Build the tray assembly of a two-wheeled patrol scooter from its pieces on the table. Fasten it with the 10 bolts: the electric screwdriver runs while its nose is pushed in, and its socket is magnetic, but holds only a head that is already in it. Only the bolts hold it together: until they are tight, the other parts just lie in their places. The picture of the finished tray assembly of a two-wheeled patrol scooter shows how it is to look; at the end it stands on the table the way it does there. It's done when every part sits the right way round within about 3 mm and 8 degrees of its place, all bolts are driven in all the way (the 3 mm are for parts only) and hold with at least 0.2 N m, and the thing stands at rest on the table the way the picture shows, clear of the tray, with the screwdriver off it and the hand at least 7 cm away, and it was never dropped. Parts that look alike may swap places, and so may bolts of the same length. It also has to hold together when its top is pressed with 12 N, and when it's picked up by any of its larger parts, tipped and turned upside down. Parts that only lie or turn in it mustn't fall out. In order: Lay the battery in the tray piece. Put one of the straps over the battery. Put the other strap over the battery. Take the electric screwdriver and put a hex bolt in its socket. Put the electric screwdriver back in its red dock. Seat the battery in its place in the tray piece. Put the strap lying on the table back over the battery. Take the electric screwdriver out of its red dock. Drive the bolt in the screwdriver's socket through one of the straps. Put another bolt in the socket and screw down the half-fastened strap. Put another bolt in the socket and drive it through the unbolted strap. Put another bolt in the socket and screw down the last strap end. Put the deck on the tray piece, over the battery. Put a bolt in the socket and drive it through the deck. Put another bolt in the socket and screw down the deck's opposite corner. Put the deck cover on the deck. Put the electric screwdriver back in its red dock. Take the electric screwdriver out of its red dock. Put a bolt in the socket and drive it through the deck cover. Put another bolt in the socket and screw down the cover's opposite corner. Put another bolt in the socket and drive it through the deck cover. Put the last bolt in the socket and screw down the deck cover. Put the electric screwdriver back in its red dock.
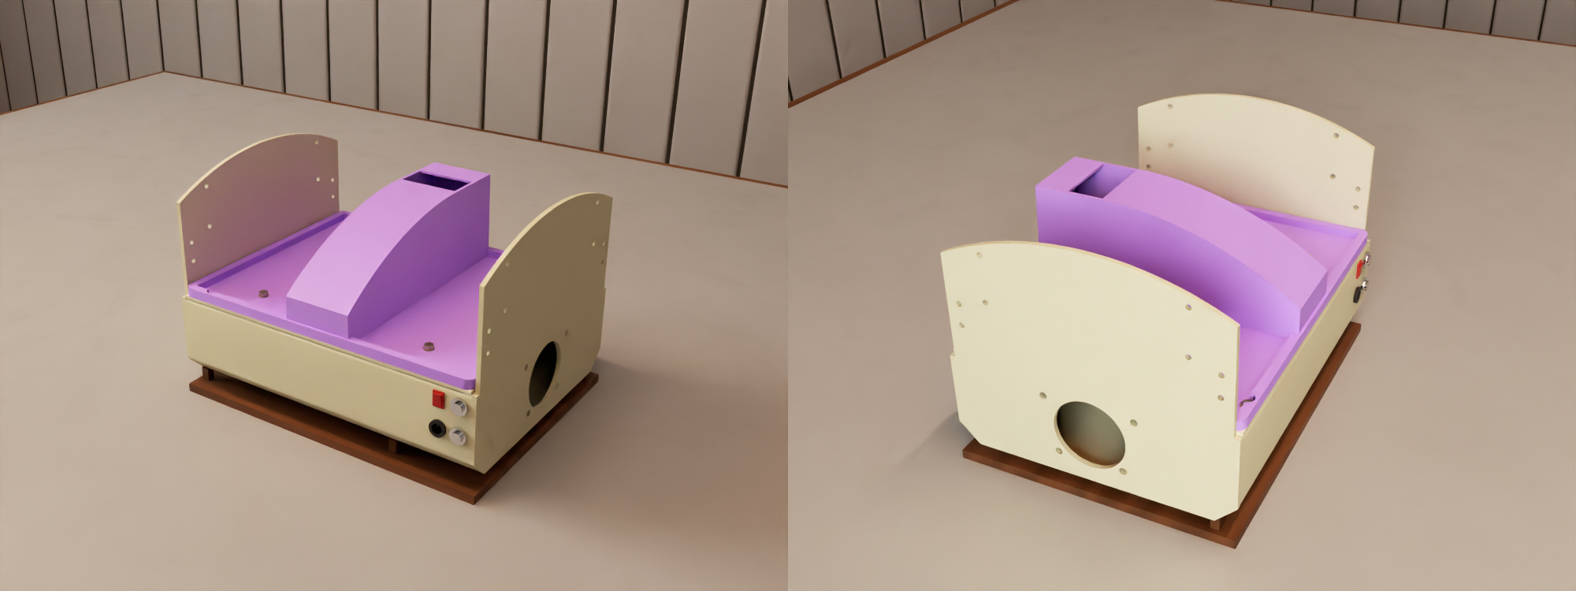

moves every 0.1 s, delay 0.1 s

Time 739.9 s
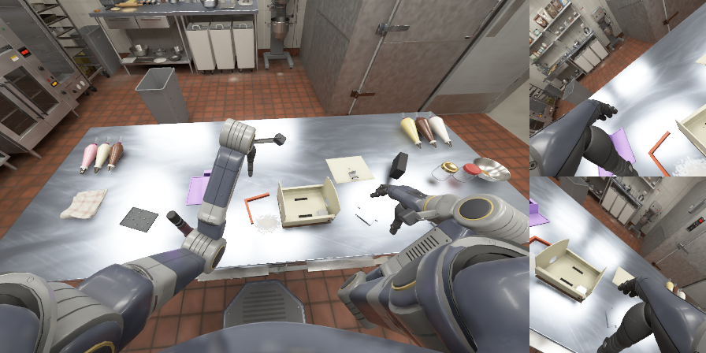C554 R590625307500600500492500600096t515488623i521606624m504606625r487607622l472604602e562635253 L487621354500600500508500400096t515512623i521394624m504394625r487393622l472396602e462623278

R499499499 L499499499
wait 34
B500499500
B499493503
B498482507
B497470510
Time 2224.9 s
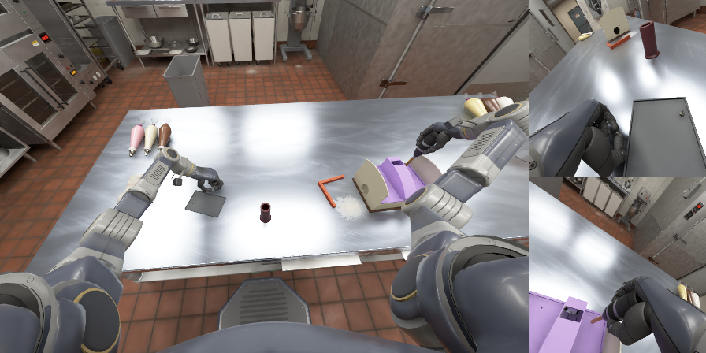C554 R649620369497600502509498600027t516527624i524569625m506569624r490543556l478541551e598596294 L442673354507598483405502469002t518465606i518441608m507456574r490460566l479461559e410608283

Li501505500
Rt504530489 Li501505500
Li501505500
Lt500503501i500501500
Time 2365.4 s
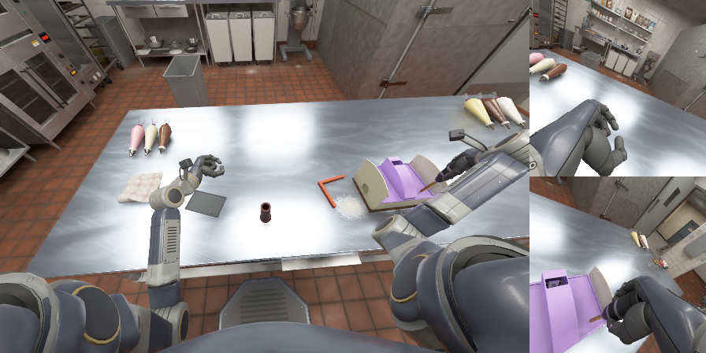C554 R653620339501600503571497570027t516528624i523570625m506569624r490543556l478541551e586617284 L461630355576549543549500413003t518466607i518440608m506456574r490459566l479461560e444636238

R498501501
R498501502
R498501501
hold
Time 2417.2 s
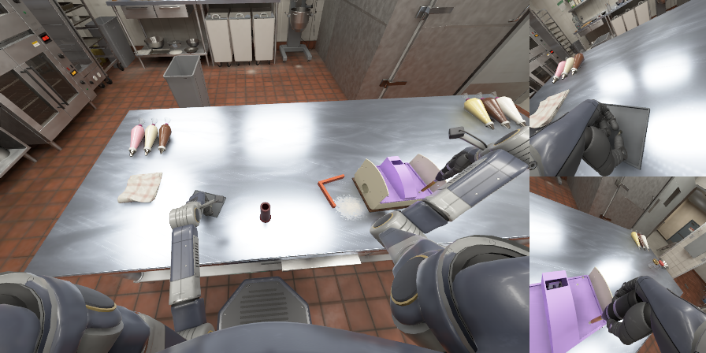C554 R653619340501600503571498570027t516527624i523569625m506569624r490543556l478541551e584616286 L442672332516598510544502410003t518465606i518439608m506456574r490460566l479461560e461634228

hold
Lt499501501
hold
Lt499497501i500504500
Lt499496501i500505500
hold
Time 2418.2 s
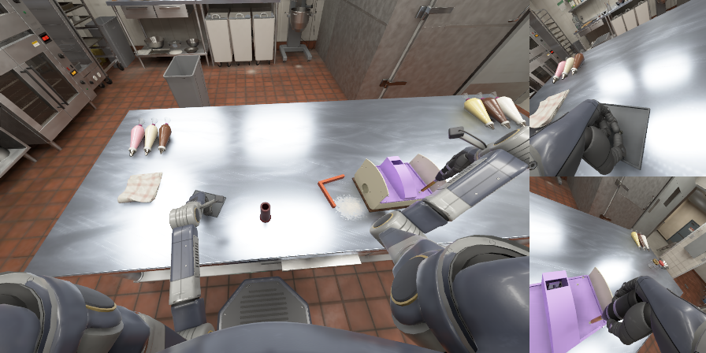C554 R653619340501600502571498570027t516527624i523569625m506569624r490543556l478541551e585616286 L442672332516598510544502410000t518461606i520447608m506456574r490460566l479461560e462634228

Lt500497501
Lt500500499i500501499l500500499
Lt500498499i500503498m500500497r500500497l500500497
Ll501500497
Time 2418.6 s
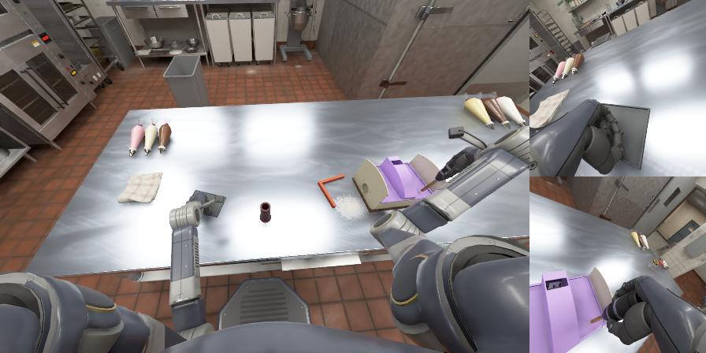C554 R653619340501600503571498570027t516527624i523569625m506569624r490543556l478541551e585616286 L442672332516598510544502410000t518461605i519448607m506456574r490460566l478461559e462634228

Lm500500497r500500497
Lm500500497r500500497l501499498
Lm500500497l500500498
Lm500500497r500500497l500500498
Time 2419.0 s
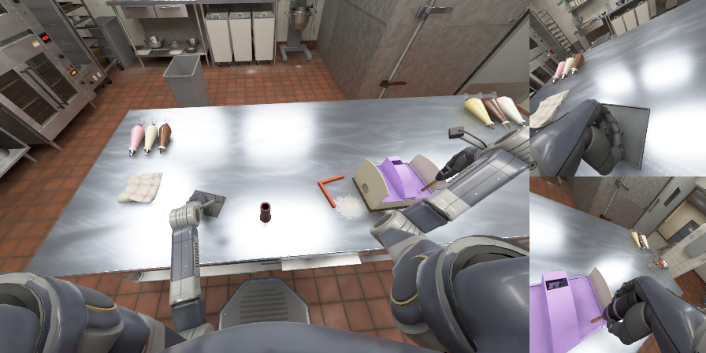C554 R653619340501600502571498570027t516527624i523569625m506569624r490543556l478541551e585616286 L442672332516598510544502410000t518461605i519448607m506456569r490460561l479460555e462634228

Lm500500497r500500497l500500498
Rm500487495 Lm500500497r500499498l500499498
hold
Lr500499499l500499499
Lm500499499r499499499l500499499
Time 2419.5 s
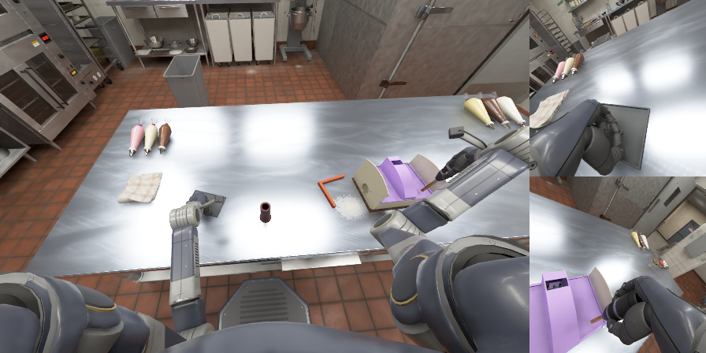C554 R653619340501600502571498570027t516527624i523569625m506569624r490543556l478541551e585616286 L442672332516598510544502410000t518461605i519448607m506455565r490458558l478459552e462634228

hold
Lr500499499
Rt503529488 L499499499
L499495499
L499491499i501504498
L499490498
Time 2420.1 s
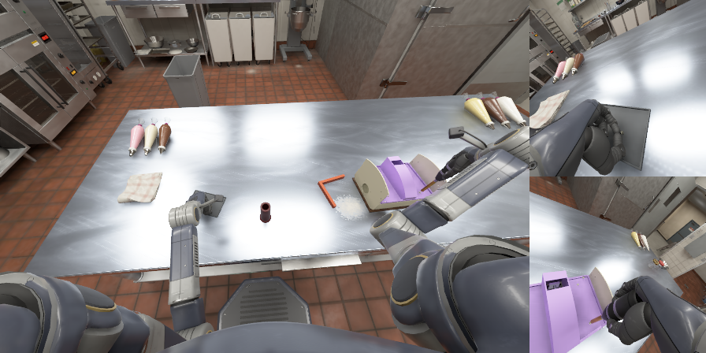C554 R653619340501600502571498570027t516527624i523569625m506569624r490543556l478541551e585616286 L443670332516598510544502410000t518461606i519448608m506455564r490458557l478459552e461634227

L499494498t500497498
hold
hold
hold
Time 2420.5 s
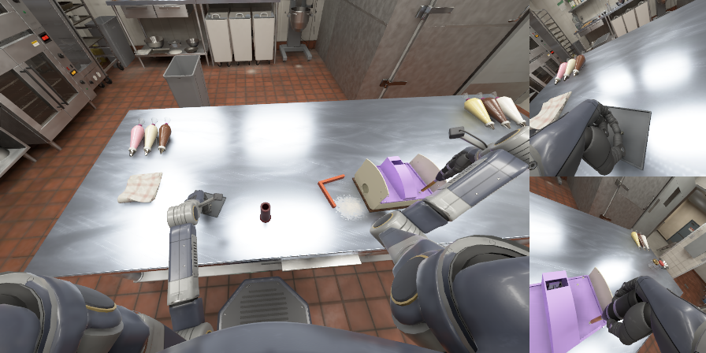C554 R653619339501600502571498570027t516527623i523569625m506569624r490543556l478541551e585616286 L442669332516598510544502410000t518461606i520448608m506455564r490458557l478459552e461634228

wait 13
Ri497485496
hold
hold
Rt502529489
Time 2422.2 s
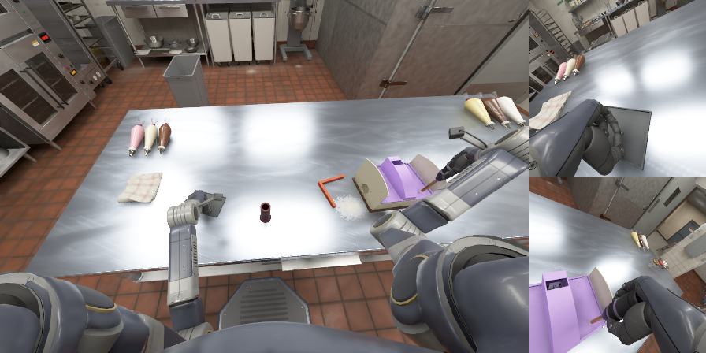C554 R653619340501600502571498570027t517527623i522570625m506569624r490543556l478541551e585616286 L442669332516598510544502410000t518461606i520448608m506455564r490458557l478459552e461634228

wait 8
Rt501529489
hold
hold
hold
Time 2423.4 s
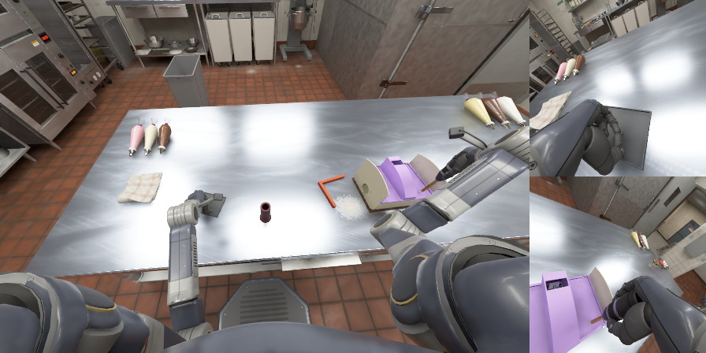C554 R653619340501600502571498570027t516527624i522570625m506569624r490543556l478541551e585616286 L442669332516598510544502410000t518461606i520448608m506455564r490458557l478459552e461634228

hold
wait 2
R498497499 L500498500501501499500
R495489504 L502493503503501493500
R491480509500499499500 L504486507506502486500
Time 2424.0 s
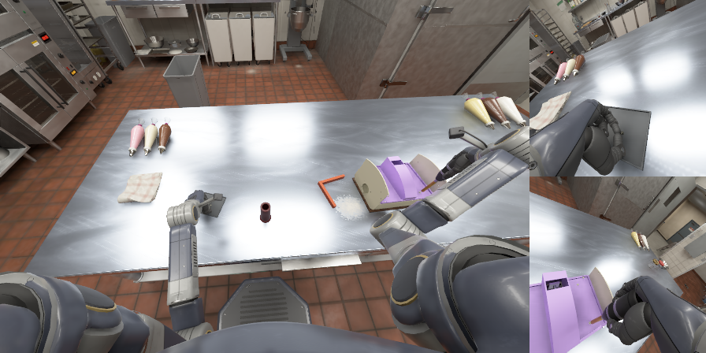C554 R652618340501600502571498570027t516527624i522570625m506569624r490543556l478541551e585615287 L443668332518598511543502410000t518461606i520448608m506455564r490458557l478459552e460635228

R487469514i499485496 L507479513509503478500
R484462518500499500500 L510473517512503472500
R480461520500498500500 L513472518513504469500
R476465520500498500500 L516473518513504469500
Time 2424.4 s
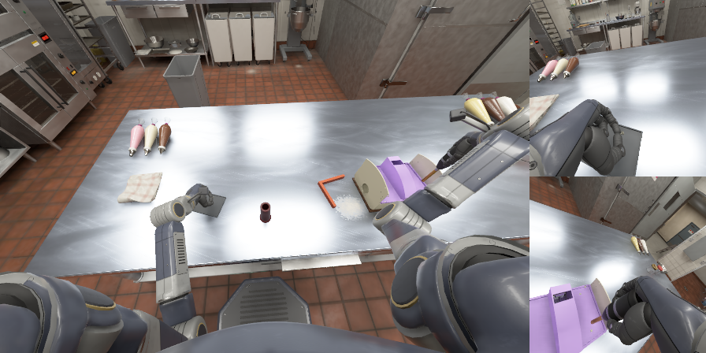C554 R647605347501600502570497572027t515527624i523570625m506569624r490543556l478541551e587608294 L449658339552583523540501408000t517461606i520448608m506455564r490458557l478459552e453636231

R470470520501498500500 L520476519512504469500
R464475518501497500500 L523479520512504470500
R458483516500496500500 L526482520511503471500
R455492515500496500500 L528486520510503473500t501497499
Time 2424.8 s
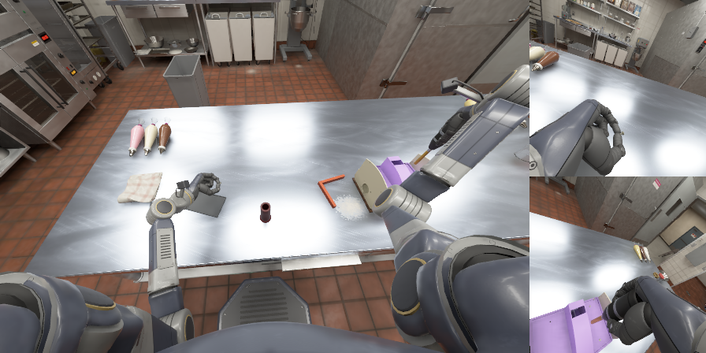C554 R633593356501600503567497575027t515527624i523570625m506569624r490543556l478541551e583603300 L460646349584546530534501406000t517461605i520448608m506455564r490458557l478459552e445636234

R454496514500496500500 L530488520509503474500
R455496513500496500500 L531489521508502475500
R454496512500496500500 L530490520507502476500
R453497512501496500500 L528491518506502478500
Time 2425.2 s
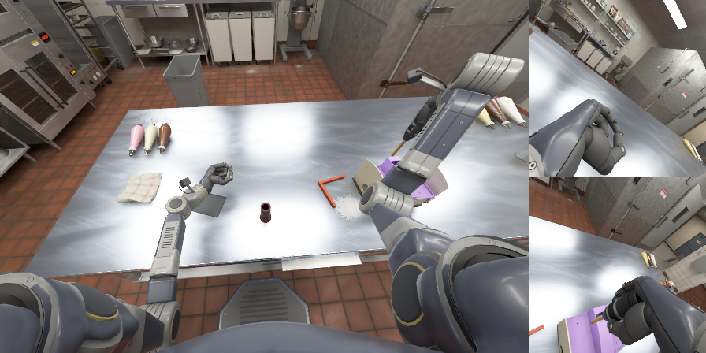C554 R613592363502600503562497579027t515527624i523570625m506569624r490543556l478541551e574605303 L474639358595506529529501404000t518461606i520448608m506455564r490458557l478459552e435635242

R453498512501496500500 L524491515505501482500
R453499512500496500500 L520489511504500485500
R453498511500496500500 L512489505503500491500
R452498511500496500500t503529489 L504490500
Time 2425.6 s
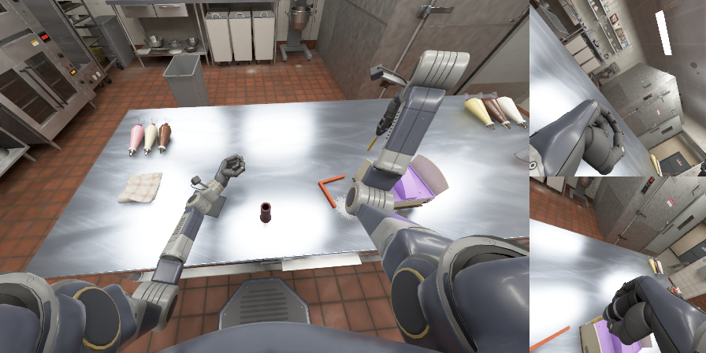C554 R592592368502600504557496582027t515527623i523570625m506569624r490543556l478541551e565606304 L483634365594480527527500404000t518461606i520448608m506455564r490458557l478459552e435634250

R452498511500496500500 L500493498
R451498510500496500500
R452499509500495501500
R453500507501495501500
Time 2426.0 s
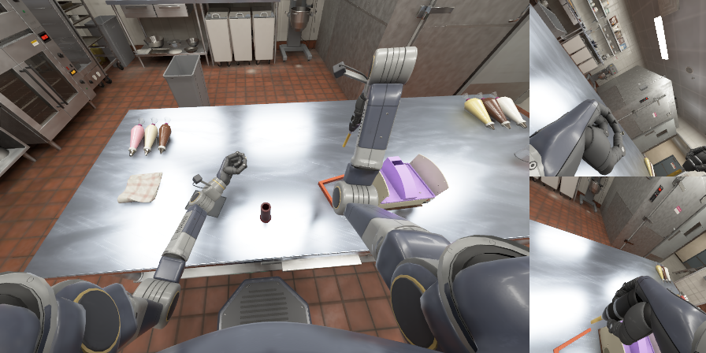C554 R570592374502600504552496586027t515527624i523570625m506569624r490543556l478541551e556606306 L484631365594479527527501404000t518461606i520448608m506455564r490458557l478459552e435634250

R453499504501496500500
R452498502500496500500
R451498500500496500500
R451498498501496500500 L500499499
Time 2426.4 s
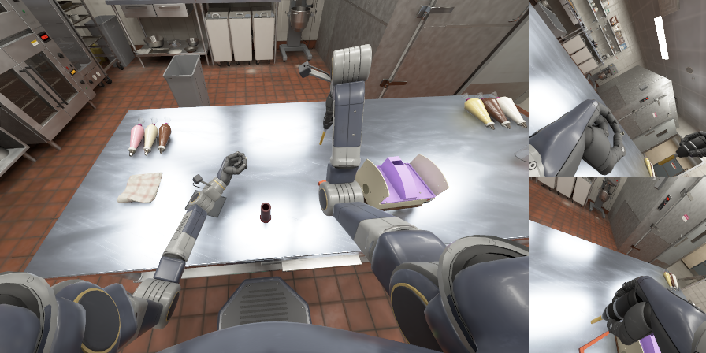C554 R549592376501600504546496589027t515527624i523570625m506569624r490543556l478541551e547605306 L484632365594479527527501404000t518461606i520448608m506455564r490458557l478459552e435634249

R453497498501495500500
R455497498500495500500
R456497496500496500500
R456498495500496500500
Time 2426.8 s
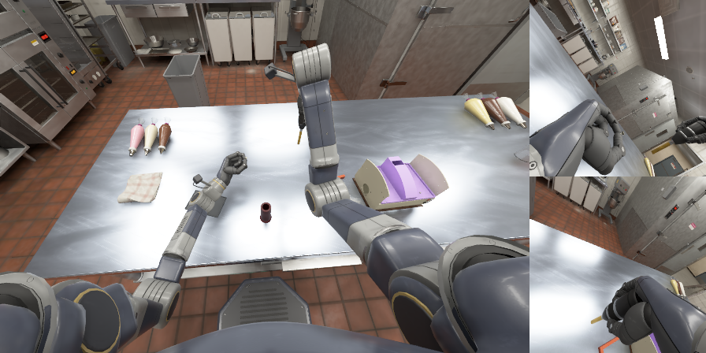C554 R528592375501600504540495592027t515527623i523570625m506569624r490543556l478541551e538603306 L484632365594479527527501404000t518461606i520448608m506455564r490458557l478459552e435634250

R455498494501496500500
R454497493501496500500
R453498492500495500500
R453500491500495501500
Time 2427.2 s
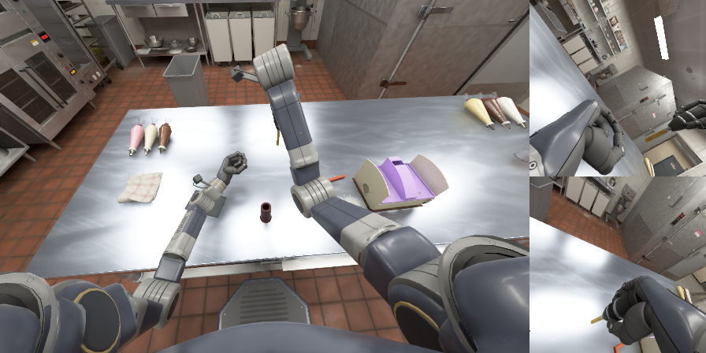C554 R507592373501600505534495594027t515527623i523570625m506569624r490543556l478541551e528600305 L484632365594479527527501404000t518461606i520448608m506455564r490458557l478459552e435634250

R456502486501496501500
R461504480501496500500
R469505479500497500500e490502493
R479504481500498500500
